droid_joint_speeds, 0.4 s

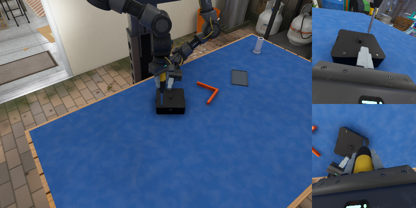R joints 95 9 -119 84 -62 7 -34, 552 -107 205, 0 1 -100, 34 -94 0, 36. L joints 25 15 -107 81 60 -18 -143, 440 -21 63, 83 -52 -20, -52 -85 1, 0. Torso joints 853. Base. Camera 1326 -392 873, -68 22 -70, 33 94 -2

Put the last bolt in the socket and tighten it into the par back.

[-0.04, -0.02, -0.02, -0.06, 0.02, -0.01, -0.03, 1.00, 0.00, 0.00, 0.00, 0.00, 0.00, 0.00, 0.01, 1.00, 0.000, 0.000, 0.000, 0.000]
